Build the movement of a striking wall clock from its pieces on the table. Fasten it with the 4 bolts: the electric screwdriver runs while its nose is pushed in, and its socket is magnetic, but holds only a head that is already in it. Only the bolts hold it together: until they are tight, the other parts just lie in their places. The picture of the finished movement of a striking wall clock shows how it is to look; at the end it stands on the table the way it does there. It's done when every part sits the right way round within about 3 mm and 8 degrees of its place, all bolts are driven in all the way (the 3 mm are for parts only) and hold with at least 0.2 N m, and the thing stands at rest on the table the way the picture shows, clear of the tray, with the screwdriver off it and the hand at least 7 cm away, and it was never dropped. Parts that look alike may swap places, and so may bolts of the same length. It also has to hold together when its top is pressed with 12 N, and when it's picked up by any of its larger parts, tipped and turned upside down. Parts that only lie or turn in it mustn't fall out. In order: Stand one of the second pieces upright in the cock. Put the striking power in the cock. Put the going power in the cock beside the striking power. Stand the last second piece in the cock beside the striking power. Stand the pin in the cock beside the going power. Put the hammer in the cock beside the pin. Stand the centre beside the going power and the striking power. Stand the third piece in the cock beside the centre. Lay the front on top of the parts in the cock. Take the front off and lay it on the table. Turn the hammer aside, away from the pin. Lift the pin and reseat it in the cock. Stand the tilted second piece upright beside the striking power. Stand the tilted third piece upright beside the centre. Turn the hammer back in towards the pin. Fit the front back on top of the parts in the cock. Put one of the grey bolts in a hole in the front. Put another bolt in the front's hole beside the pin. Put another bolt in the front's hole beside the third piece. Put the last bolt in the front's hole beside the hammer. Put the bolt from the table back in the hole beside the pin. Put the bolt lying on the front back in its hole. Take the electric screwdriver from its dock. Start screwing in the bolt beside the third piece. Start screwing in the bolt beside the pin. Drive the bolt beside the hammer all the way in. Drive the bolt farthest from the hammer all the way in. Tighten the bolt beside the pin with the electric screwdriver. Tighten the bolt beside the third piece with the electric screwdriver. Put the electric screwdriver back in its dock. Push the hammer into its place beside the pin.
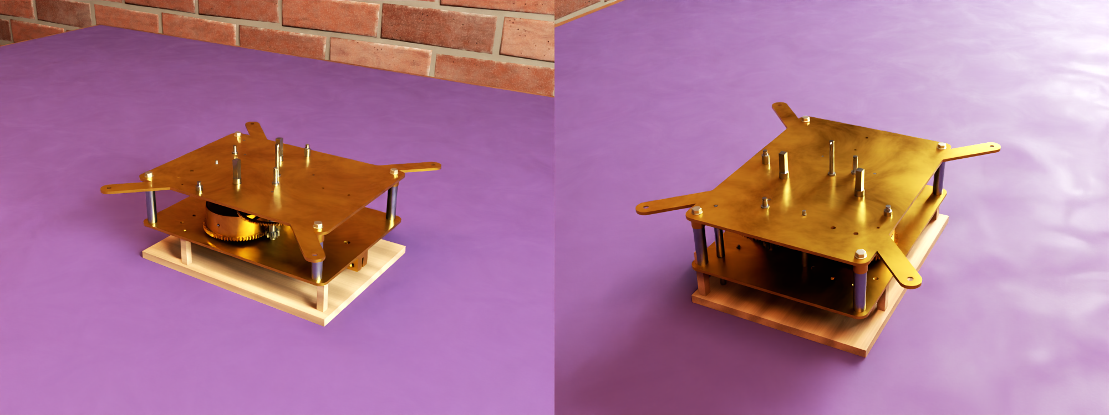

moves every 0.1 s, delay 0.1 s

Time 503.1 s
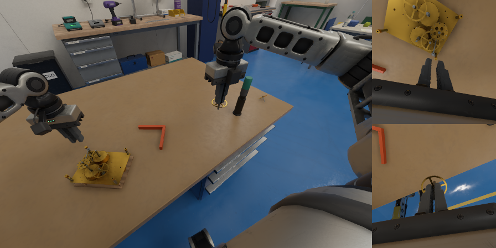C545 R529569345499600500591500542005e593528314 L407594323501600502402501480012e392546252 E475545

hold
R499500500 L499500498 B500500505
R493500501500499500500 L494500494500498500500 B500500519
R482500503500496499500 L485500486500496500500 B500500537
R472499504500494499500 L478500479500494499500 B500500552
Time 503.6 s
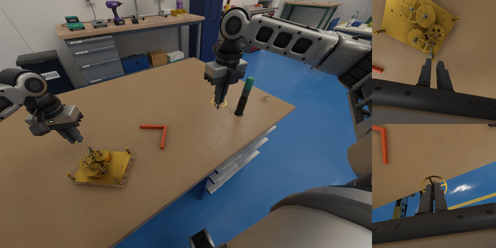C545 R527570345499600500591501542005e591528315 L406594322500600502402501479012e391546251 E475545

R471499503500494500500 L477501477500493499500 B500500560
R478500502501495500500e483496509 L484500482500495500500 B500500561
R490500501 L493500491 B500500556
R502500500500500500500 L502500501 B500500544
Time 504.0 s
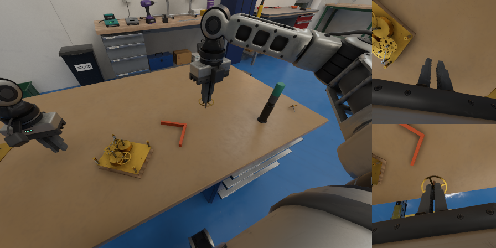C545 R517570347500600500587500550005e583528320 L398595313501600502404501471012e386546241 E475545

R514501499500503501500 L510500511499503500500 B500500527
R525500498500505501500 L519499521499506500500
R530500497500506501500 L524499524500507501500
R525500496500506500500 L520500519500505501500
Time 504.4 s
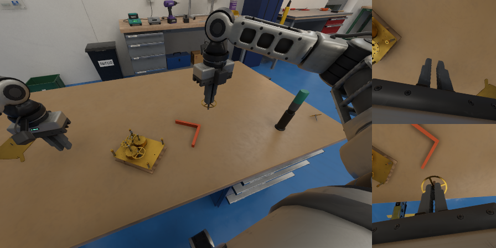C545 R522571346500600500588500547005e587528318 L401595318501600501403502475012e388547246 E475545

R513500497 L510500510500503500500
R504500499 L503500504
hold
R501500500
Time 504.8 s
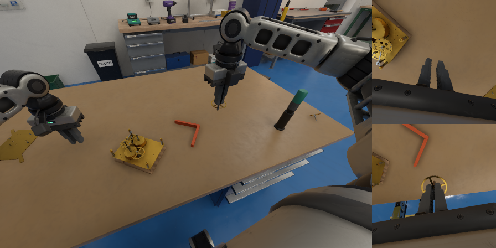C545 R528571345500600500591500542005e593528315 L407595323501600501402501480012e392546252 E475545

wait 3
L500500500
hold
hold
R496502499500502500500 L500500499500498500500
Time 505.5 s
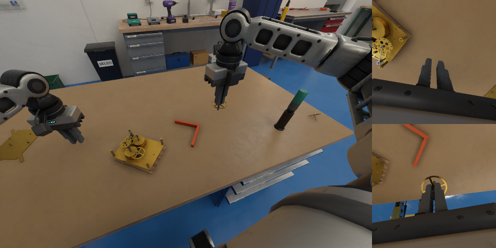C545 R529571345500600500591500542005e593528315 L407595323501600501402501480012e392546252 E475545

R484506497500506500500 L499499497500493500500
R470512494500510500500 L498498495500488500500
R457516492500514500500 L496497493500485500500
R451518491500516500500 L497497492500483500500
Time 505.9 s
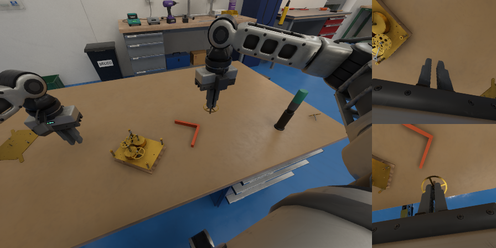C545 R519574344500600500595500532005e588529318 L406595321501600501405501467012e391547251 E475545

R451517492500517500500 L497498493499482500500
R453515492501517501500 L497498493499482500500
R455515492501516501500e462504511 L498497492500482500500
R456516492500516501500 L498496492500482500500e495500493
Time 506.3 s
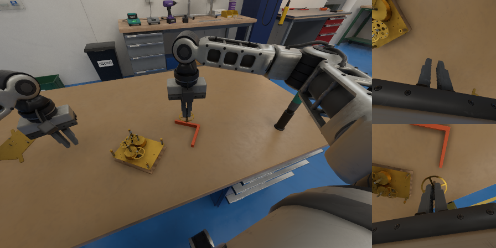C545 R498582340500600500600500507005e571533325 L405593318500600501418501443012e390547248 E475545

R456518492500517500500 L497497492499482499500
R455520491500517500500 L497497493500482499500
R454520490500517501500 L498499492500482500500
R453518490501516501500 L497498493500482500500
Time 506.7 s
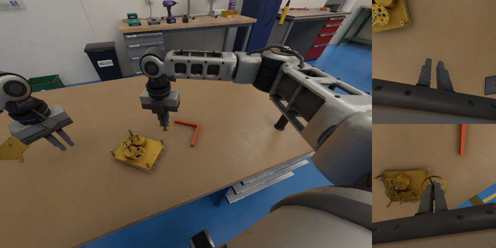C545 R478590336501600500598499481005e552535328 L404592315501600501437501423012e388547245 E475545

R453519490501516500500 L498498492499482500500
R455518491501516500500 L497497492499482500500
R462515491500514501500 L497497492500482500500
R472511493500510501500 L497497492500482500500
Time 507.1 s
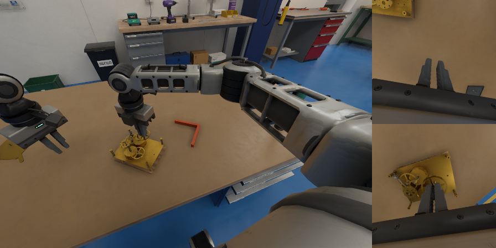C545 R459597332501600500591499458005e532540325 L403591311500600501460501408012e386548242 E475545

R486506497 L497497492500482500500
R496501500 L497497493500482500500
L498497493499482500500
L498498492499482500500
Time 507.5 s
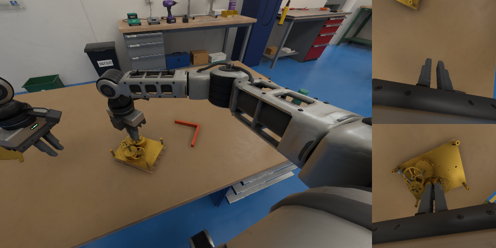C545 R453600330500600500588500453005e525542322 L401589308500600501487501401012e385548239 E475545

L498498492500482499500
L498498492500482499500
L498497492500482500500
L497497492500482500500
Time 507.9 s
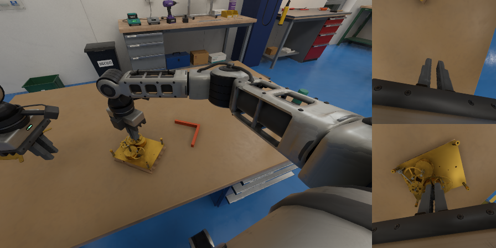C545 R453600331500600500588500453005e525542322 L401589304500600501515500401012e384549236 E475545

L498497492499483500500
L498498492499482500500
R500500500500501500500 L497498493500482500500
L497497493500482500500
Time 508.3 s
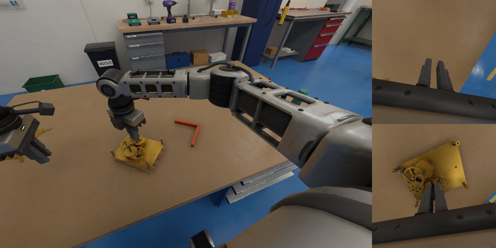C545 R453600331500600500588500453005e525542322 L399587301500600500541500409012e382549233 E475545

L497497492500482500500e496495493
L497498492500482500500e495491492
L496497493500482500500e495490492
L497497493499482500500
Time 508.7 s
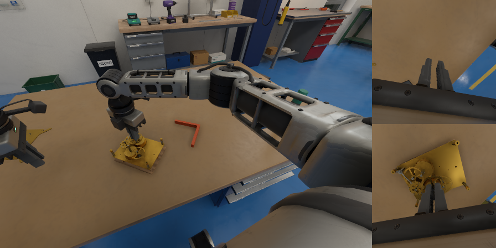C545 R453600331500600500588500452005e525542322 L398587298500600500565501424012e381548230 E475545

L497497493499482500500
L497497493500482500500
L497498493500482500500
L498498493500482499500
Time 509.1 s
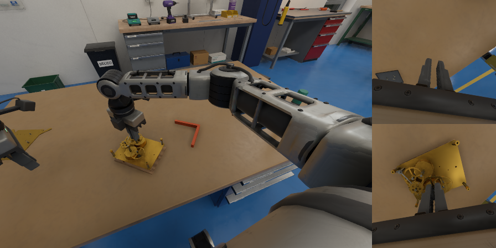C545 R453600330500600500588500452005e525542322 L397585295500600500583500444012e379547227 E475545

L498497493500482499500
L497497493500482500500
L498497493500482500500
L498497493500482500500
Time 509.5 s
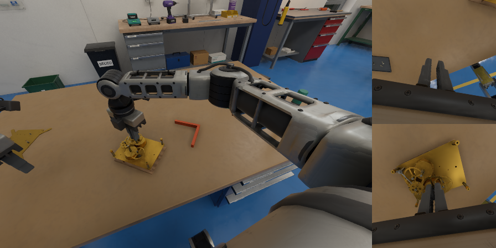C545 R453600330500600500588500452005e525542322 L396584291500600500595500469012e379547224 E475545

L497497492500482500500
L496497492499482500500
L497497492499483500500
L498497493500482500500
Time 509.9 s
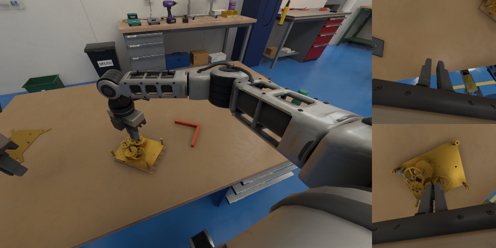C545 R453600331500600500588500452005e525542322 L394583288500600500600500496012e378547221 E475545

L497497493500482500500
L497497493500483500500
L497498493500483500500
L497498493500484500500
